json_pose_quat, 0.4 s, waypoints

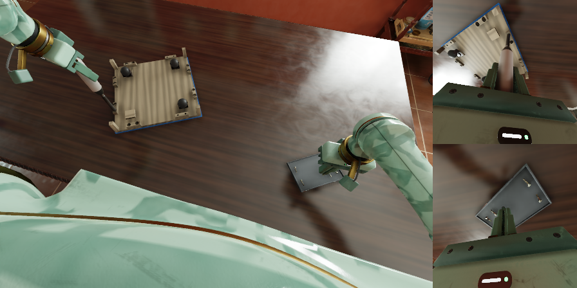R 396 -238 791, -1 0 -100, -5 100 0, 3. L 415 474 942, 30 -6 -95, 17 99 -1, 30. Base. Camera 137 18 1322, 42 13 -90, 29 -96 0
{"right": {"position": [0.396, -0.238, 0.791], "rotation": [0.003, 0.026, -1.000, -0.002], "gripper": 0.003}, "left": {"position": [0.415, 0.474, 0.942], "rotation": [0.153, 0.085, 0.984, -0.017], "gripper": 0.030}, "base": [0.000, 0.000, 0.000]}

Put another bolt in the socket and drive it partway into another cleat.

{"right": {"rotation": [0.002, 0.026, -1.000, -0.003], "gripper": 0.005}, "left": {"position": [0.416, 0.474, 0.945], "gripper": 0.000}}
